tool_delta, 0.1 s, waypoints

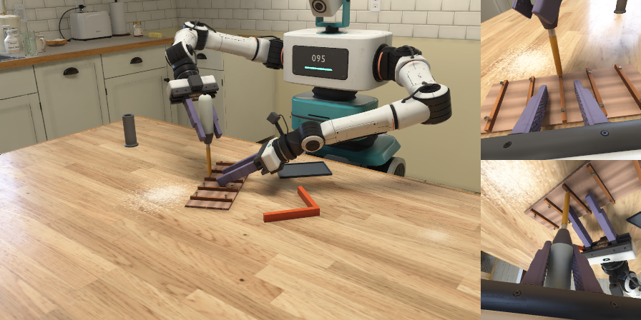R -92 369 1178, 33 70 -63, 89 0 46, 35. L -59 492 1183, -86 47 19, 22 0 97, 48. Base. Camera 1275, -1 35 94, 100 3 0

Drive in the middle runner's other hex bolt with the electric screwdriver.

R506499507500500500465 L487501504500495500500 B500500500
